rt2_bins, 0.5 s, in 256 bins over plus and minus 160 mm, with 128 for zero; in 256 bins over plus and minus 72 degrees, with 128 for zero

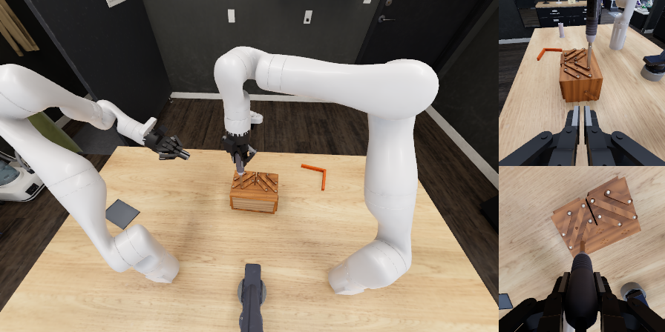R 356 64 1083, -1 1 -100, -50 -86 -1, 29. L 426 301 1019, -15 -87 -47, -98 18 0, 5. Camera -83 4 1581, 64 4 -77, 6 -100 0

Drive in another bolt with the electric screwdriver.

0 128 127 122 128 128 128 197 128 128 128 128 128 128 233
